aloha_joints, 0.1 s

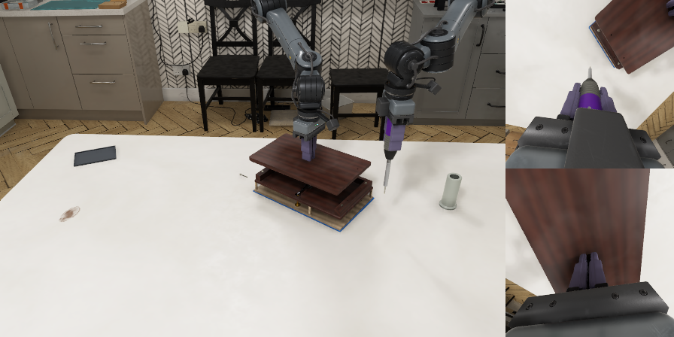R joints -18 9 -51 88 23 -68 128, 166 -26 139, 0 0 -100, 99 -14 0, 7. L joints -36 6 1 121 -43 -82 -11, 197 216 263, 0 0 -100, -83 -55 0, 35. Torso joints 748. Base. Camera 1175 450 812, -70 -47 -54, -53 85 -5
[-0.636, 0.103, 0.009, 2.110, -0.751, -1.438, -0.184, 0.37, -0.307, 0.150, -0.890, 1.530, 0.396, -1.187, 2.230, 0.08, 0.748, 0.000, 0.000, 0.000]

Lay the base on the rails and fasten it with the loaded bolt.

[-0.636, 0.100, 0.010, 2.112, -0.752, -1.440, -0.185, 0.27, -0.299, 0.122, -0.882, 1.474, 0.386, -1.156, 2.232, 0.00, 0.748, 0.000, 0.000, 0.000]
